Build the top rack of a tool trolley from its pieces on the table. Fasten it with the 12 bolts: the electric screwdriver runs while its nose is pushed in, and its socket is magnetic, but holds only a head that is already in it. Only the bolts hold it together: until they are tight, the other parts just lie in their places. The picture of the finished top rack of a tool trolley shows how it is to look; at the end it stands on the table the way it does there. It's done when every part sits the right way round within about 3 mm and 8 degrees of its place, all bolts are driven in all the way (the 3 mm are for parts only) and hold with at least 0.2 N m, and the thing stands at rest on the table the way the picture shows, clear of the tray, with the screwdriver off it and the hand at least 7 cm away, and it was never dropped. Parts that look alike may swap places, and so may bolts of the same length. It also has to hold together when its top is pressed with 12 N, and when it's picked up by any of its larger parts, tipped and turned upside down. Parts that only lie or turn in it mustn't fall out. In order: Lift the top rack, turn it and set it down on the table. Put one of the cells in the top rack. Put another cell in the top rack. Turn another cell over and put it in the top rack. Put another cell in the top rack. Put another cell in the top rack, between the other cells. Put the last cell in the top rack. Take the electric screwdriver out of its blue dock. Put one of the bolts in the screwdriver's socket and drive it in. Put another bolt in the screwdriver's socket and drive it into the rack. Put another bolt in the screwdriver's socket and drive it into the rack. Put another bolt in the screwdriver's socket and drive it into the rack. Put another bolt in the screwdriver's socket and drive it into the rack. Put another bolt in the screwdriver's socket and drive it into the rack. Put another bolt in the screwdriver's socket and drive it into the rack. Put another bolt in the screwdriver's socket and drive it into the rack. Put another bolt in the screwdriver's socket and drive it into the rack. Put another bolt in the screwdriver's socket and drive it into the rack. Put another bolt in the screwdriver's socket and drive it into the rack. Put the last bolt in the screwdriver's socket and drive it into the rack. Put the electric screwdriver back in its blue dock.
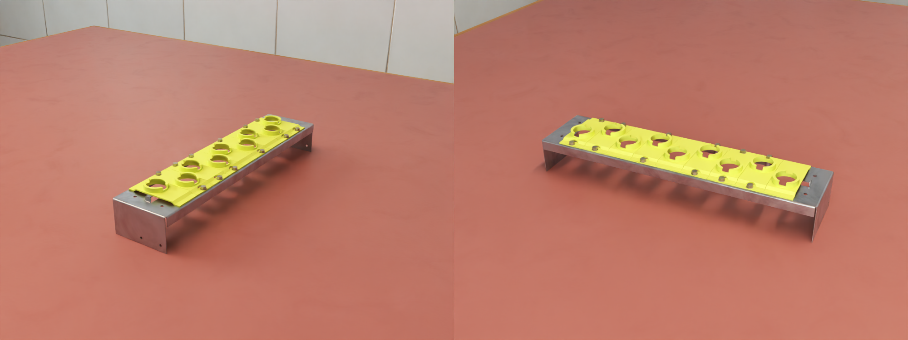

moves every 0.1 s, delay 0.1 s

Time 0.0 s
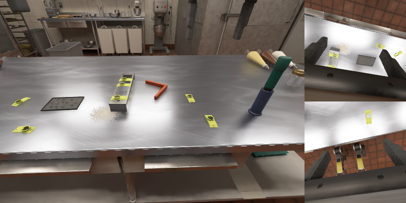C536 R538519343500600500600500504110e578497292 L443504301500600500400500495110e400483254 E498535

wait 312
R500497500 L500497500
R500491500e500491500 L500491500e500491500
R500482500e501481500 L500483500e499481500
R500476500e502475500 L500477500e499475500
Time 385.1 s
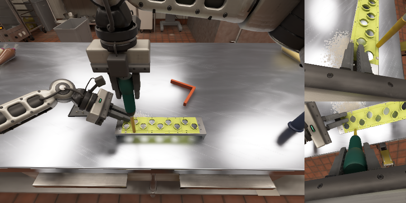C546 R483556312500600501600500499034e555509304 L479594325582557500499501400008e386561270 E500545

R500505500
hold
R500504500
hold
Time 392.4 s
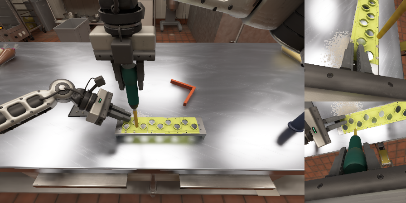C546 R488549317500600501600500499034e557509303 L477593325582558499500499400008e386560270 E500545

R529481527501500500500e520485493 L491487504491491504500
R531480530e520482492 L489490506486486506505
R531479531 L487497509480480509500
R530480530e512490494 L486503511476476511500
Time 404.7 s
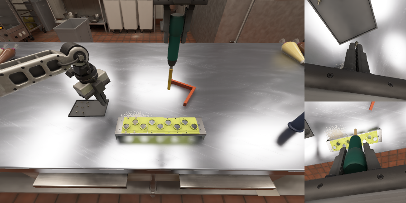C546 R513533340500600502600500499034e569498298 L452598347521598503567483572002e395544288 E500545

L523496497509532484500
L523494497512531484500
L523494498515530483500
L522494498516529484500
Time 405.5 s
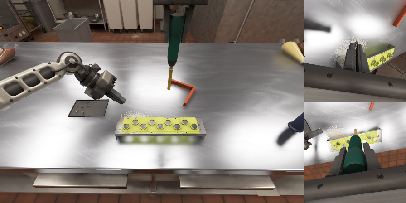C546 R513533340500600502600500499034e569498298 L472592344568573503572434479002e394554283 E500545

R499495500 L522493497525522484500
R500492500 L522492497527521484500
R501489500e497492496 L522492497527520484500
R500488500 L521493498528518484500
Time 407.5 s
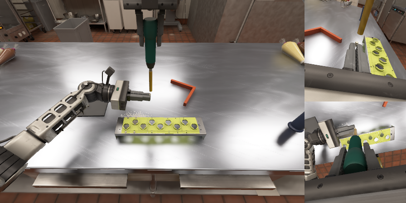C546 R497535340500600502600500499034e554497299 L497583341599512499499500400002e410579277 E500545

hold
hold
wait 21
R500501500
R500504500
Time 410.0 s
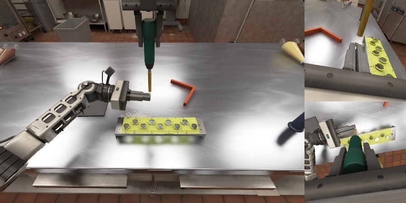C546 R496536340500600502600500499034e554497299 L497583341599512499499500400002e410579277 E500545

R501505501
R501505501
R500505500 L500499499
R499504500
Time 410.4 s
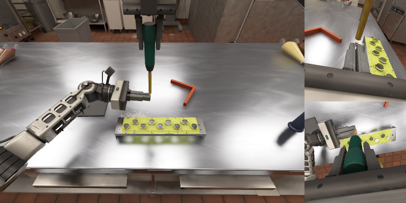C546 R497538341500600502600500499034e555498300 L497583341599512499499500400002e410579277 E500545

R500504500
R500504500
R500505500
R500505500
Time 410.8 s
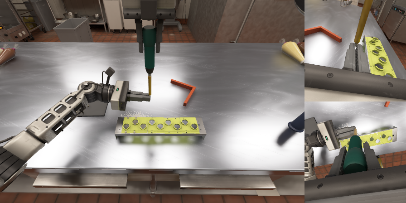C546 R497540341500600502600500499034e555499300 L497584340599513499499500400002e410579276 E500545

R500506500
R500507500
R500506499
hold
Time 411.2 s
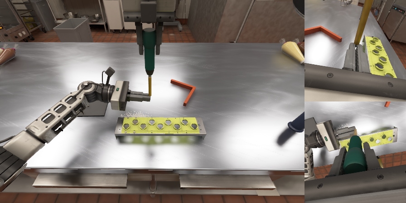C546 R496542341500600502600500499034e556500300 L497584340599513499499500400003e410579277 E500545

L501496501500500499507
L501497501
R499501500
R499498500
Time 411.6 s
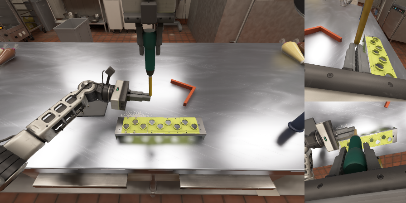C546 R497541341500600503600500499034e556500300 L497584341599513499499500400003e410579277 E500545

R500500500500500500500 L500501500500500500500
hold
hold
hold
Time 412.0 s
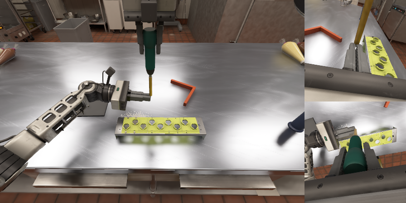C546 R497541341500600502600500499034e556499300 L497584341599513499499500400002e410579277 E500545

hold
L500499500
R498499499
R497497498500500501500
hold
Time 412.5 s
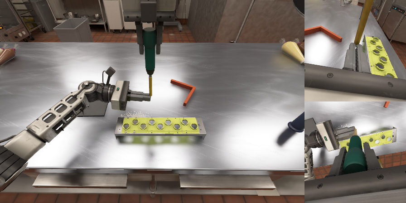C546 R497541341501600503600499499034e555499300 L497584341599513499499500400002e410579277 E500545

hold
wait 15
L500501500500500500514
L500501500500500500507
hold
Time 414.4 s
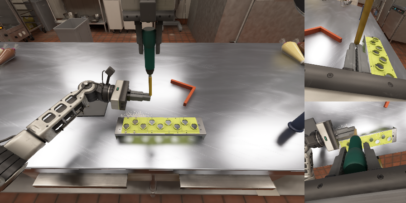C546 R496541340500600502600500499034e556499300 L497583341599512499499500400016e410579277 E500545

hold
R500498500
R500497500 L499501499
R500496500 L497501499
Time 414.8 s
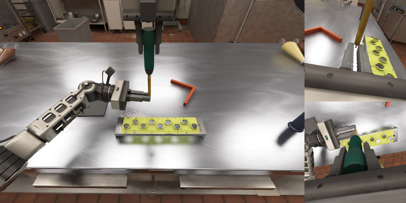C546 R496540341499600502600501499034e555499300 L497584341599513499499500400008e410579277 E500545

R500494500 L493500498500500501500
R500493499 L490500495500500503500
R501496496 L490502488500500506500
R502501492 L493503481500500509500
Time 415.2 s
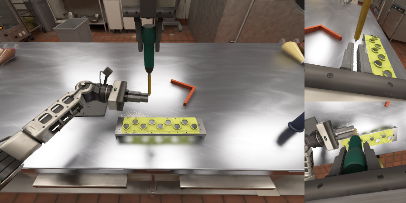C546 R496538340499600502600501499034e556498299 L493584339599516499499500400008e405578275 E500545

R502508485 L499504473500500513500
R502515478 L504505467500500516500
R503520476 L507505465500500517500
R503521478 L508506466500500517500
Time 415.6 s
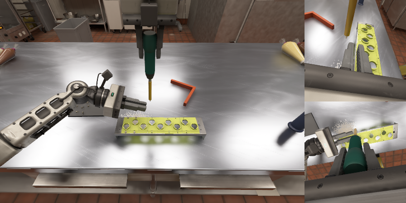C546 R497544333499600503600501499034e562500300 L494586326593536499499500400008e396572271 E500545

R503518484 L508507470500501515500
R502513490 L509508476500501512500
R501508496 L509510484500500508500
R500504499 L507510490499500505500
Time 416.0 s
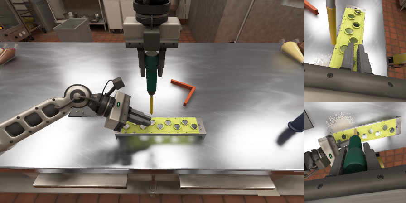C546 R498551327499600502600501499034e566502300 L497589314584555499499500400008e394569273 E500545

L505509495
L504507499
L502505500
L501503500
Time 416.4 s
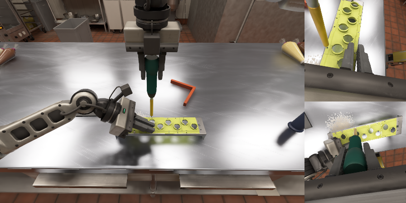C546 R498552327499600502600501499034e566502300 L499593313582557499499499400008e395570273 E500545

hold
hold
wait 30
R500500500
R500502500 L500502500
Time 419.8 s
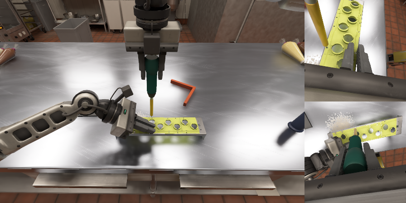C546 R498552327499600502600501499034e566502300 L500593313582557499499499400008e395570273 E500545

R500503500 L500503500
R501503500 L500503500
R501502500 L499503500
R501502500
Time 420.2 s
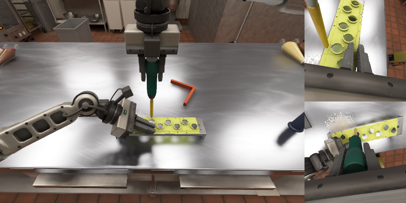C546 R498553327499600502600501499034e566503300 L500594313582557499499499400008e395570273 E500545

R500503500
L500502500500500501500
R500501500
hold
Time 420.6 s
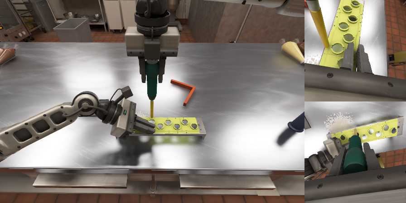C546 R498555327500600502600501499034e566504301 L500594313582557499499500400008e395570273 E500545

hold
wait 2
Re500515505
hold
hold
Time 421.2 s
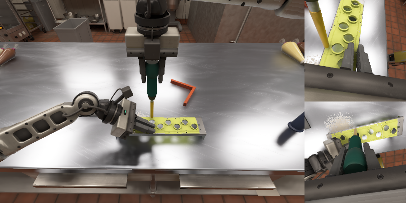C546 R498555327500600502600501499034e566508302 L500594313582557499499500400008e395570273 E500545

hold
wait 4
R500500500
R500502500
R500504500
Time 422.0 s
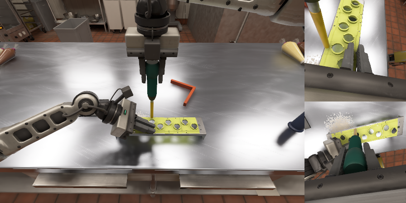C546 R498555327499600502600501499034e566508302 L500594313582557499499500400008e395570273 E500545

R500505500
R500506500
hold
hold
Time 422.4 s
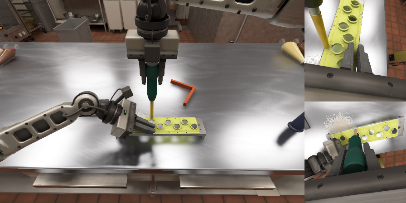C546 R498556327499600503600501499034e567508302 L500594313582557499499500400008e395570273 E500545

R500504500
hold
R500505500
hold
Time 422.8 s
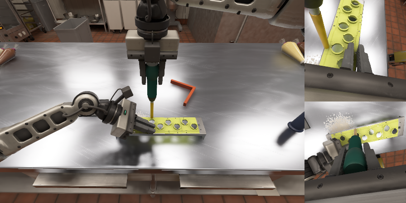C546 R498556327499600503600501499034e567508302 L500594313582557499499500400008e395570273 E500545

hold
hold
hold
R500505500
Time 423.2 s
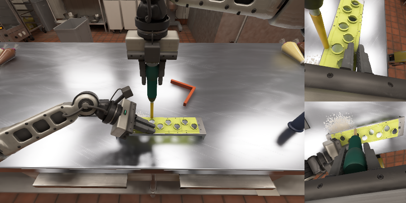C546 R498556327499600503600501499034e567508302 L500594313582557499499500400008e395570273 E500545

hold
hold
hold
hold
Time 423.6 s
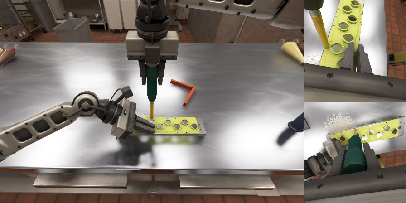C546 R498557327499600503600501499034e567509302 L500594313582557499499500400008e395570273 E500545

R500505500
hold
hold
hold
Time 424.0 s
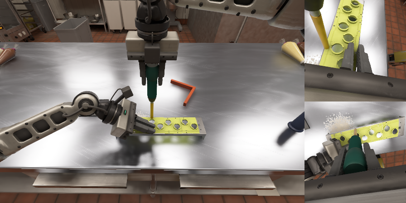C546 R498557327499600503600501499034e567509302 L500594313582557499499500400008e395570273 E500545

hold
R500505500
hold
hold
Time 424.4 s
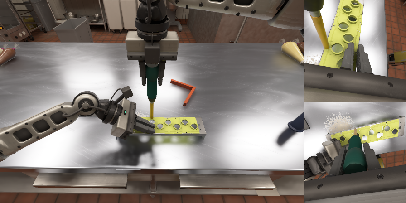C546 R498557327499600503600501499034e567509302 L500594313582557499499500400008e395570273 E500545

hold
hold
R500505500
hold
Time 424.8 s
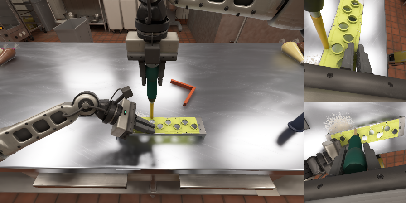C546 R498557327499600503600501499034e567509302 L500594313582557499499500400008e395570273 E500545

hold
hold
hold
hold
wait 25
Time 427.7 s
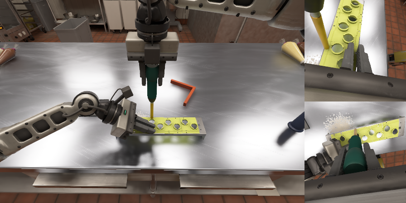C546 R498557327499600503600501499034e567509302 L500594313582557499499500400008e395570273 E500545

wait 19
L499503500
R500504500 L499504500
R500502500 L500505500
R500499500 L500506500
R500495500 L499507500
R501491500
R504482504 L498506499
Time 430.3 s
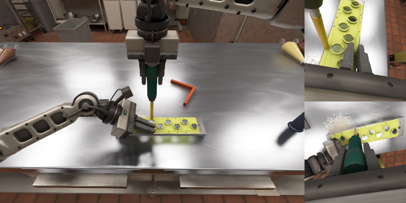C546 R498556327499600503600501499034e567508302 L500594313583556499499500400008e395571273 E500545

R508477509 L498504499
R515473515 L497498500498500502500
R520470520 L495490500497499502505
R522470521 L493479501494495502500
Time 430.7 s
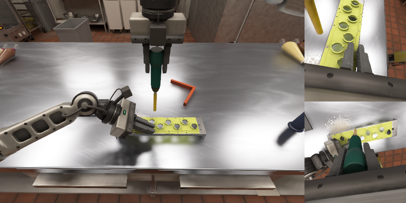C546 R502547330499600502600501499034e568505301 L499594313582557498499499400008e395570273 E500545

R521472520 L491472502489490503500
R517479516 L489468504483485505500
R511486511e500491496 L488467505477481507500
R506493506 L487469507474478508500
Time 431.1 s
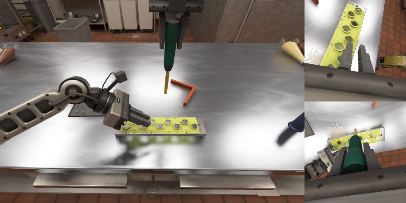C546 R511535339499600502600501499034e569501299 L495582314579561500514483402013e392564275 E500545

L484472509473476508503
L480478511472474508500
L476485513473473508500
L472492515475472508495
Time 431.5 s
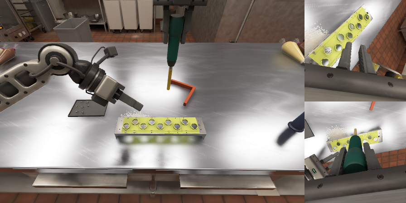C546 R513534340499600502600501499034e569499298 L488570318571571501550451428016e391554280 E500545

L468498517476471508500
L466502518476471508500
R500499500 L465502518477470508500
L465501519479469508500
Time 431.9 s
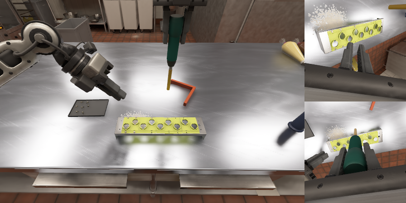C546 R513534340499600502600501499034e569499298 L474568325561579501578441478011e388548280 E500545

L465501519480469508500
L465502519481468508500
L465502519482467508500
L465501519483467508500
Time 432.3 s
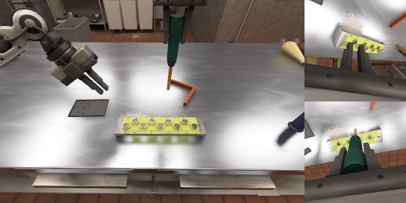C546 R513534340499600502600501499034e569499298 L456569335548588502579455542011e387542280 E500545

L465501518484467508500
L466501518485466508500
L466500518486465509500
L466501518487465509500
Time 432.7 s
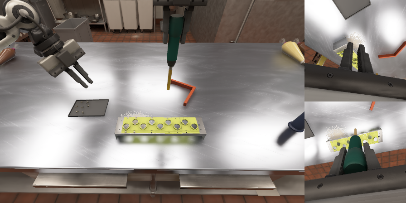C546 R513534340499600502600501499034e569499298 L441569343536593502549479585011e388538282 E500545

L467503518488465508500
L471509516490464508500
L476515513491464509500
L481522510493464508500
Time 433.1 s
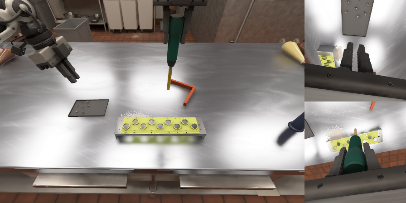C546 R513534340499600502600501499034e569499298 L427572351523597501498499600011e390536285 E500545

L485529508494463508500
L488534506495463508500
L489535505496463508500
L490535505497466508500
